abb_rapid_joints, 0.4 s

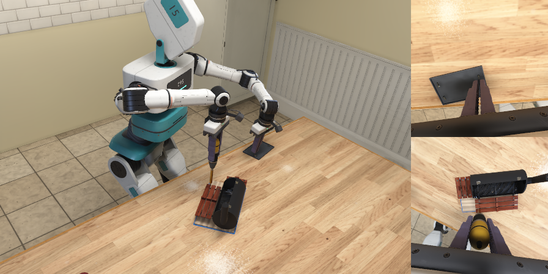R joints 130 42 -119 105 -62 83 54, 433 -204 210, 0 0 -100, 0 -100 0, 36. L joints 76 29 -79 82 -97 100 37, 483 160 37, -16 4 -99, -28 -96 0, 5. Torso joints 282. Base. Camera 935 -1310 1094, -37 75 -55, 88 48 6
T_ROB_R: MoveAbsJ [129.9,41.8,-118.8,104.8,-62.0,83.2,53.8], vmax, fine, tool0;
T_ROB_R: g_MoveTo 35.8;
T_ROB_L: MoveAbsJ [76.4,28.6,-79.1,82.1,-96.6,100.3,36.6], vmax, fine, tool0;
T_ROB_L: g_MoveTo 5.5;
Set_torso [281.6];
Set_base [0.0,0.0,0.0];

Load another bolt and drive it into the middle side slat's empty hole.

T_ROB_R: MoveAbsJ [128.4,40.7,-118.9,102.6,-62.7,82.6,52.8], vmax, fine, tool0;
T_ROB_R: g_MoveTo 26.0;
T_ROB_L: MoveAbsJ [75.3,28.7,-79.6,82.2,-97.4,99.1,36.7], vmax, fine, tool0;
T_ROB_L: g_MoveTo 7.7;
